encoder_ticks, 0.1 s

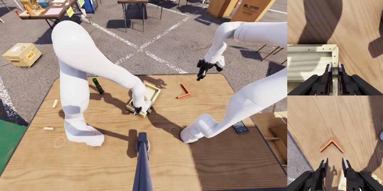R joints -60 22 -60 101 20 69 61, 420 -428 1021, 0 0 -100, -92 39 0, 36. L joints 57 28 -4 121 4 31 58, 238 20 839, 0 0 -100, -84 54 0, 13. Camera -90 -2 1573, 54 -2 -84, -3 -100 0
1366,2296,1361,3194,2277,2838,2742,36,2696,2366,1999,3427,2099,2400,2709,13

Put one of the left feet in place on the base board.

1366,2296,1361,3194,2277,2839,2742,36,2696,2369,2000,3428,2099,2397,2708,0
